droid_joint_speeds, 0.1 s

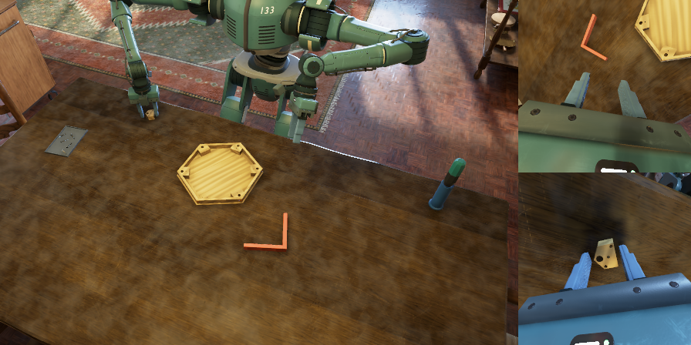R joints 74 84 -114 120 66 -58 13, 292 -376 18, 0 0 -100, -51 86 0, 47. L joints 118 72 -115 133 -109 72 4, 430 275 264, 50 1 -87, -75 -50 -44, 47. Torso joints 400. Base. Camera 1258 502 1111, -59 -24 -77, -38 92 0

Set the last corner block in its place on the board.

[-0.01, 0.00, 0.00, 0.00, -0.01, 0.00, 0.01, 0.94, 0.00, 0.00, 0.00, 0.00, 0.00, 0.00, 0.00, 0.57, 0.000, 0.000, 0.000, 0.00]
